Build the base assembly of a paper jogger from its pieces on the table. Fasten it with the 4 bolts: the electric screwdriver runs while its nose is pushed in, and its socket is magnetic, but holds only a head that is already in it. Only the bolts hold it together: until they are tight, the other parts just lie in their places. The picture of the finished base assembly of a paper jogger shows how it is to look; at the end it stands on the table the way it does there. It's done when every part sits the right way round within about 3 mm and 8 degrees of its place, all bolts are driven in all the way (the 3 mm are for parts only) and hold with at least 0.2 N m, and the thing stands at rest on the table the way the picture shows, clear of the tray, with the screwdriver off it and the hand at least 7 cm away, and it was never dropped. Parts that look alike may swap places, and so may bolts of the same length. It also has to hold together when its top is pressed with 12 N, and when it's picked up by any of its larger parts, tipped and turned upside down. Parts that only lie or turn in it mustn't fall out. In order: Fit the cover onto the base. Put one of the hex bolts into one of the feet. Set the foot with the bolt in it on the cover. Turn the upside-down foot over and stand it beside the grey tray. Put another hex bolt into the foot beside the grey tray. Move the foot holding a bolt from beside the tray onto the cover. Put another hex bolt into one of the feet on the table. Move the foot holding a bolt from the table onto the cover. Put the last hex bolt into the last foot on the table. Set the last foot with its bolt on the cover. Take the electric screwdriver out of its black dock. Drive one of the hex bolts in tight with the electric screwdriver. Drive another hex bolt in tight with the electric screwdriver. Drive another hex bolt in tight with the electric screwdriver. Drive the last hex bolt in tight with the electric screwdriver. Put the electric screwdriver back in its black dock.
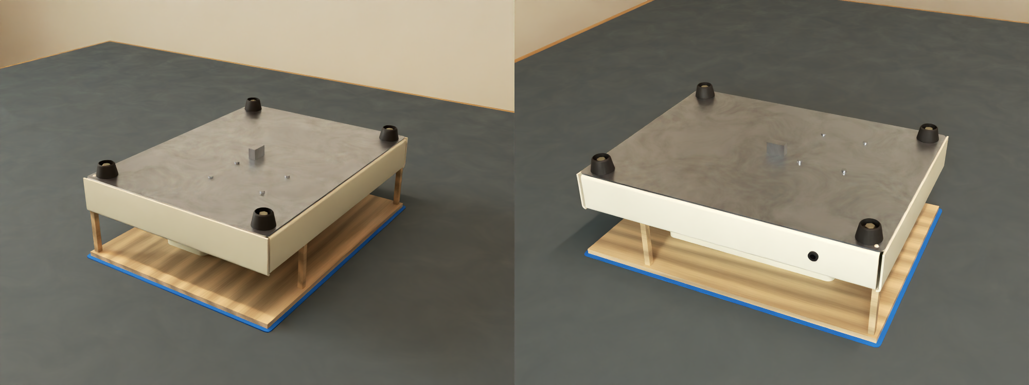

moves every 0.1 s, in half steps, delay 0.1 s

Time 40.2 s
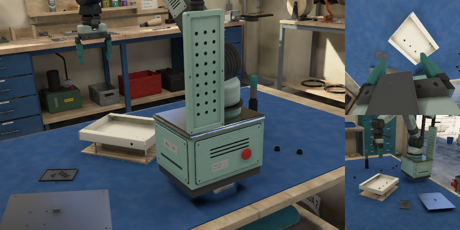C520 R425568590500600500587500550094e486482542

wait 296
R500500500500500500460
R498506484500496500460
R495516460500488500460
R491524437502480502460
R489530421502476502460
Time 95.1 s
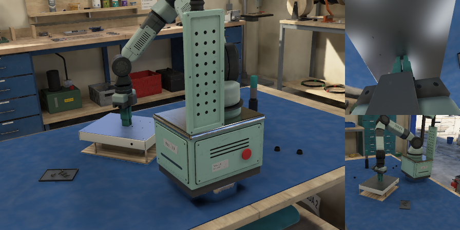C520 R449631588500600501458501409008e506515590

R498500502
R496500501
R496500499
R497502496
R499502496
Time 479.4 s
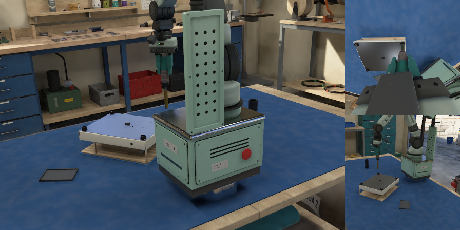C520 R488585598500600500596500473030e516473543

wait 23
R496500503498500498500
R489506510493500493500
R482514519486500488500
R476520528480500485500
R470526532477500483500e465550584
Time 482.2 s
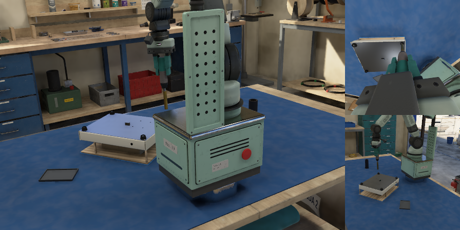C520 R486586600505600495596494474030e514476548

R468530531477500481500
R471528524477500481500
R476524519479500483500
R484518516484500486500
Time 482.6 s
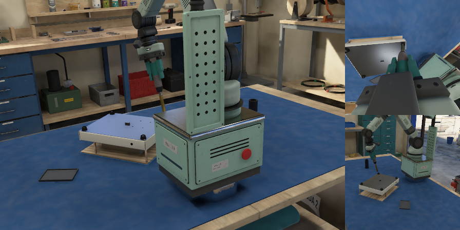C520 R479592606519596478594476476030e505488565

R488514516486500488500
R493510511491500493500
R498506502
R502502498
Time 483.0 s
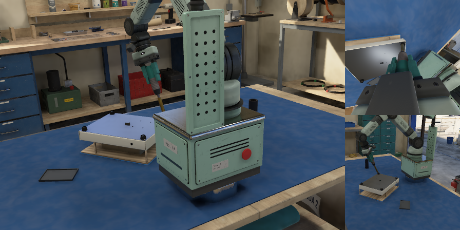C520 R477596609527591468592466479030e500496573

R501502496
R503502495
R503500495
R503500494
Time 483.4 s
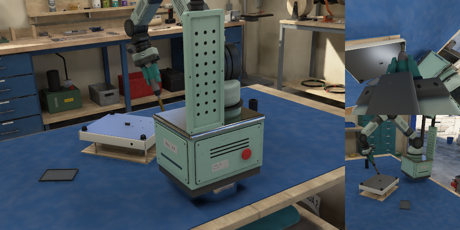C520 R477596609527591468592466479030e500496573

R503502494
R503502495498500500500
hold
R505500495505500503500
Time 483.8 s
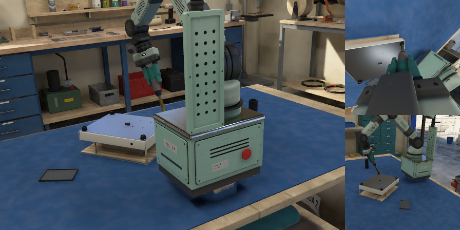C520 R478596608527591468592465479030e500495573

R512494486511500509500
R519490477518502516500
R522490471525500519500
R524492468527500522500
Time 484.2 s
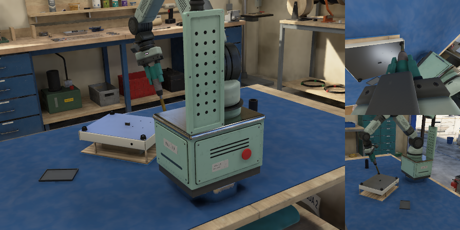C520 R480595605521594474593473477030e504489567

R524494468527500522500
R523496475525500521500
R517500479521500517500
R511502488514500512500
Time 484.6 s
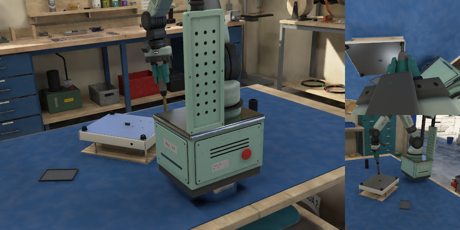C520 R485593598506600493596492474030e512478553

R505502493509500507500
R502504498
R500506500
R498508502
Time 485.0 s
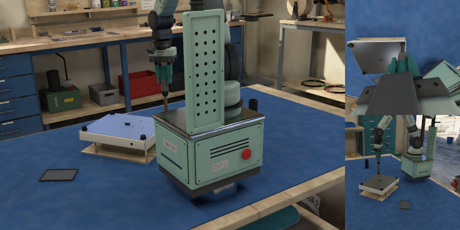C520 R487593597500600500596500473030e515475548

hold
hold
hold
hold
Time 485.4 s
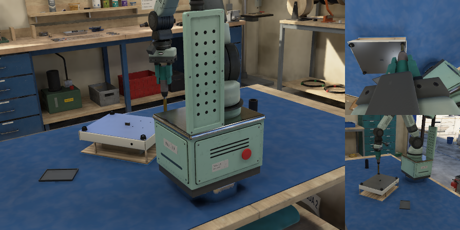C520 R487593597500600500596500473030e515475548

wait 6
R500506500
hold
R500508500
hold
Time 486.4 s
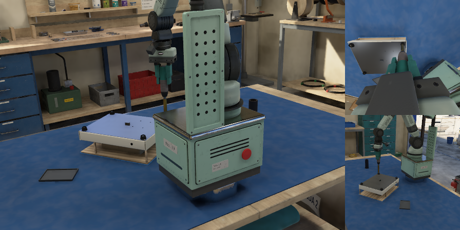C520 R487594597500600500596500473030e515475548

R500508502
hold
R502508500
R500508500
hold
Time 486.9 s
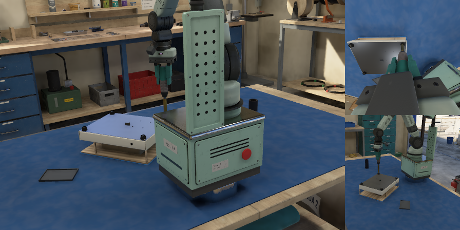C520 R487594597500600500596500473030e515476549

R500508502
R502510502
hold
hold
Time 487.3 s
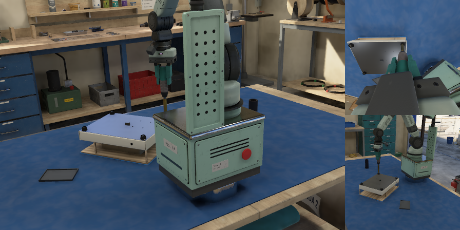C520 R487594597500600500596500473030e515476549

hold
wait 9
R502492500
R502468498
R503454504
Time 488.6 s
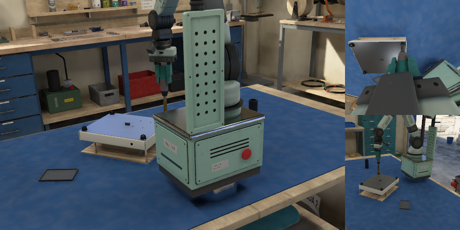C520 R487592597500600500596500473030e515475548

R504450512
R504466512
R501484506
R500496502
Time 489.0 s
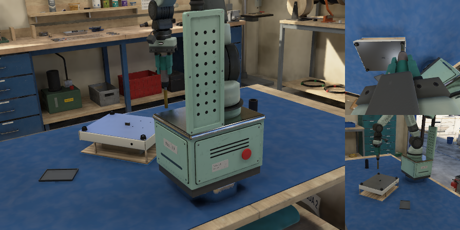C520 R487584598500600500596500473030e517473543

hold
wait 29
R498500500
R490506503499500494500
R480512505496500486500
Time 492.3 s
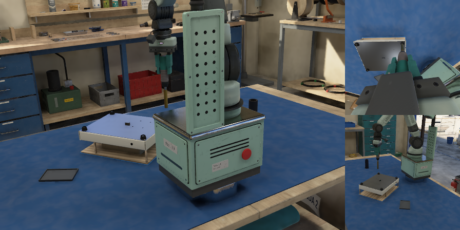C520 R487584598501600500596499473030e517473543

R468518504493500477500
R458524506492500473500
R454528506492500471500
R454530506492500471500e441546557
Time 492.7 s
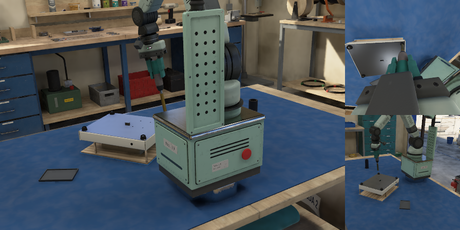C520 R480589599518598495595481474030e509478551

R461526507492500473500
R471520508493500477500
R476514505494500483500
R482510504496500486500
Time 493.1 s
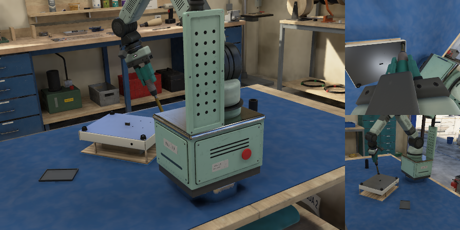C520 R473594601535593490590464475030e496487561

R492508501
R502504500
R508502499
R508502499
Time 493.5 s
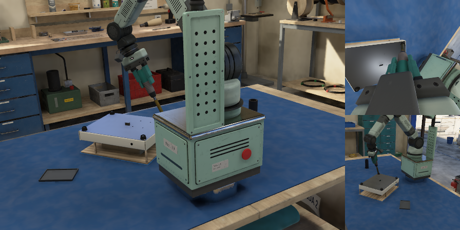C520 R471596601540591489587458476030e492491563

R508502497
R508500497
R506500497
R506500499
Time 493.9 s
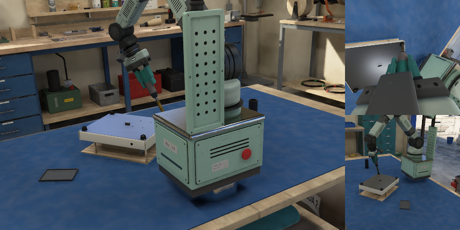C520 R473596601540591488587458476030e493490563

R506500499
R506500497500500502500
R512498496503500510500
R521496493504500518500
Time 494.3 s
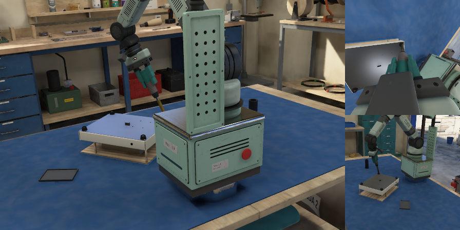C520 R474596600539591489588460475030e494490563

R531494490508500527500
R535494487508500531500
R537496489509500533500
R537498489508500531500
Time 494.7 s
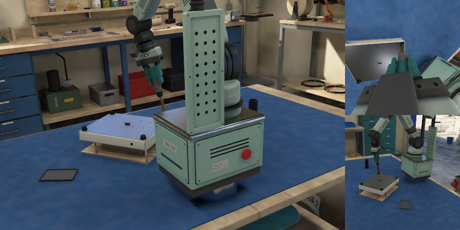C520 R481594598520598495594480474030e504482556

R531500492508500527500
R523502493507500521500
R513500494504500512500
R506502497501500506500
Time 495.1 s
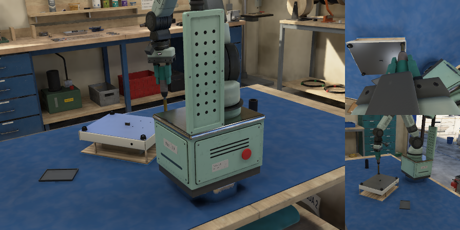C520 R487594597502600500596498473030e515476549

hold
R500504500
R498504500500500500500
R498504500
hold
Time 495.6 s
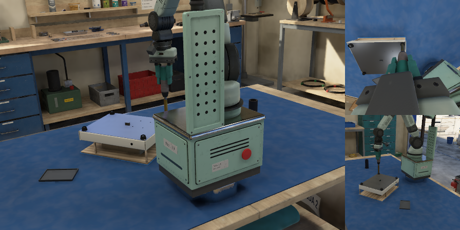C520 R487594596500600500596500473030e516476549

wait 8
R498506500
hold
R498506500
R498508500
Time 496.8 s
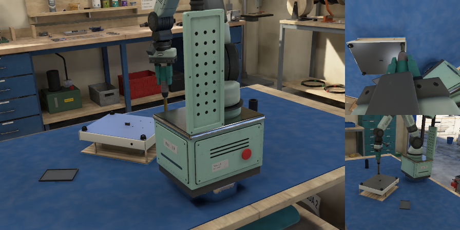C520 R487594596501600500596499473030e516476549

hold
hold
hold
R500506502
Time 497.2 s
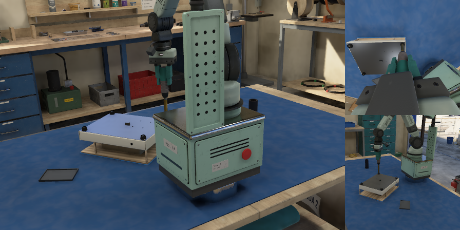C520 R487594596501600500596499473030e516476549

hold
hold
hold
R498506500
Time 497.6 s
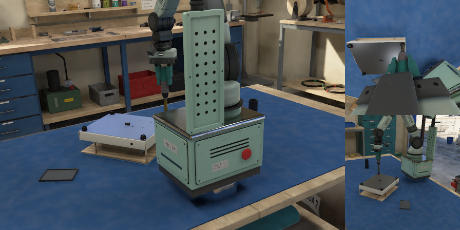C520 R487595597500600500596500473030e516476550

hold
hold
hold
R500506502
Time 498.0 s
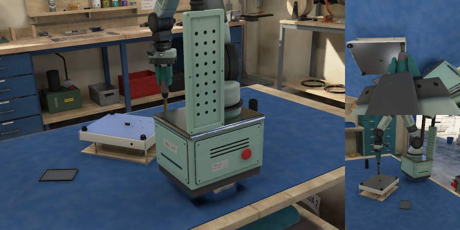C520 R487595597501600500596499473030e516476550

hold
hold
R498506500
hold
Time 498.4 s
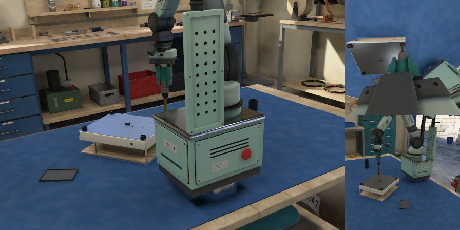C520 R487595597500600500596500473030e516476550

hold
hold
hold
R500506500
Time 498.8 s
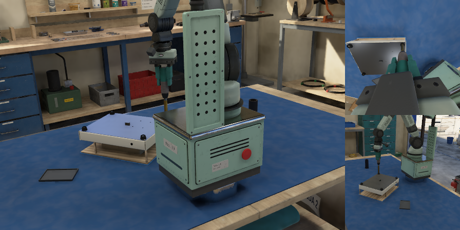C520 R487595597501600500596499473030e516476550

hold
hold
hold
R498506500
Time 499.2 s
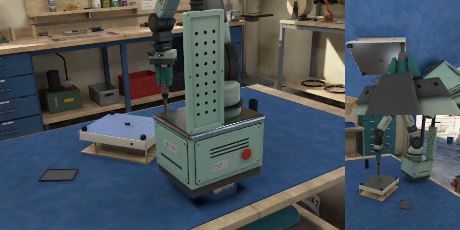C520 R487595597500600500596500473030e516476550

hold
R500506500
hold
R500506502
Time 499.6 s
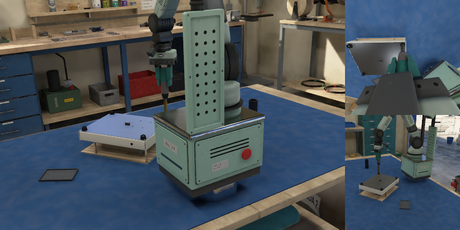C520 R487595596500600500596500473030e516476550

hold
hold
hold
hold
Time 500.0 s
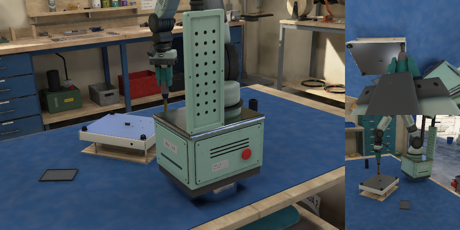C520 R487596597500600500596500473030e516476550

hold
R498506500
hold
R498506500
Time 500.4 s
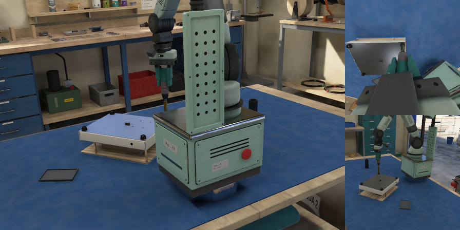C520 R487596597501600500596499473030e516476550

R500506500
hold
R500506500
R498508500
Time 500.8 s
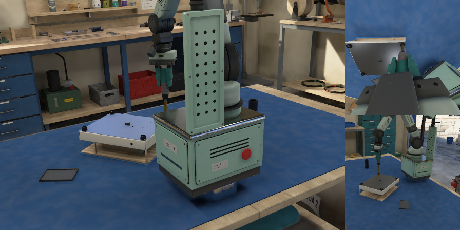C520 R487596596500600500596500473030e516476550

hold
R500506500
hold
hold
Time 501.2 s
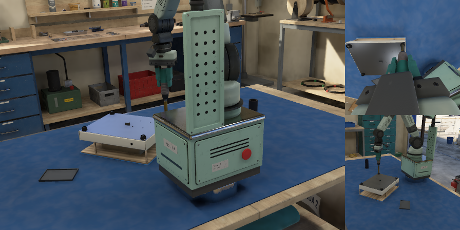C520 R487596596500600500596500473030e515476550

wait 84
R498492500
R498468500
R517456510
R548452526500502500500
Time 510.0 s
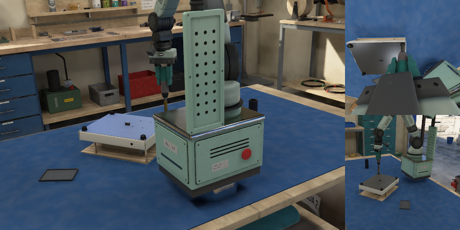C520 R487593596500600500596500473030e516475548

R576464536500504500500
R590478540500504500500
R597490541500504500500
R600496541500504500500
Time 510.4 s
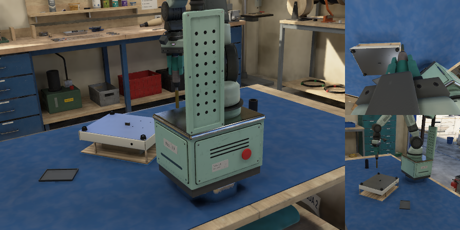C520 R498586602500600500596500471030e522474545

R601500543500504500500
R602500551500504500500
R598500553500504500500
R598502551500504498500e543520534
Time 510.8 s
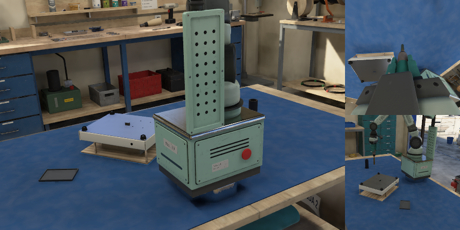C520 R523586613500600500595500468030e529476550

R597502547502504498500
R599502545502504500500
R597504543502504500500
R601506545500504500500
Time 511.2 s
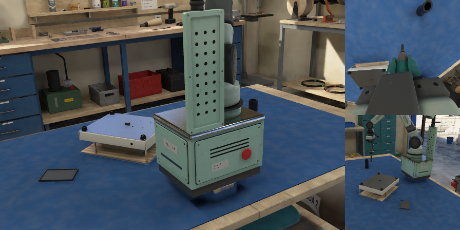C520 R543586624500600500594500466030e538480557

R595508545500504500500
R597506547500504500500
R593504546500504498500
R584500541502504498500
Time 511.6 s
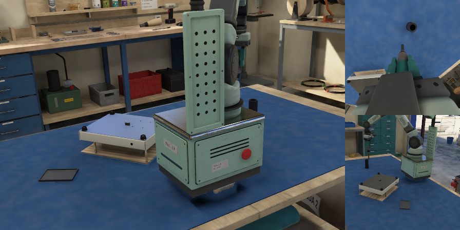C520 R565588634500600500593500463030e547488566

R571500533502504500500
R560502524
R534502515
R513500506
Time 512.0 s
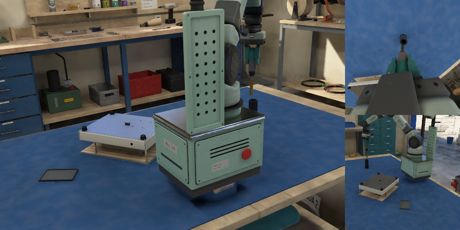C520 R581588641500600500592500461030e555496571

hold
hold
hold
R500498500
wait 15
R500512498
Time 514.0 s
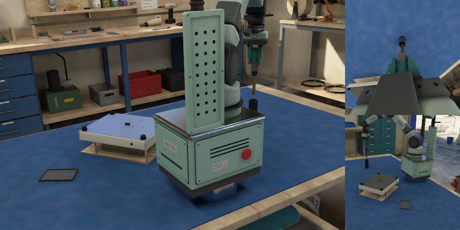C520 R582589642500600500592500461030e556497572

R498534498
R496552499
R496564499
R500566500e515528518
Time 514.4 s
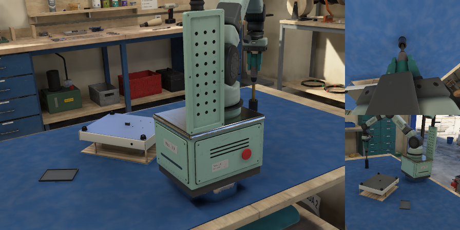C520 R582597642500600500592500461030e556499574

R502566500
R502562502
R500556502
R498542502
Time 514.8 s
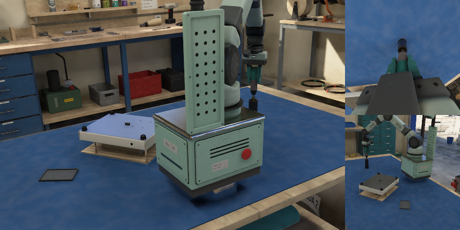C520 R582611642500600500592500461030e559505578

R498528502
R500520502
R498518502
R498512502
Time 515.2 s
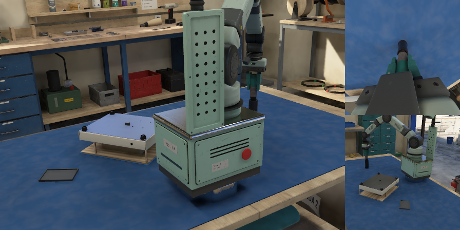C520 R582617642500600500592500461030e560509580

R497504505
hold
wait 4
R499504506502500500530
hold
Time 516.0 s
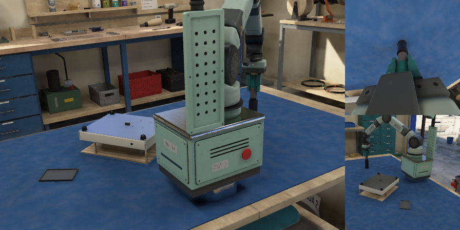C520 R582618642500600499592499461030e559510581

hold
R498502500
hold
hold
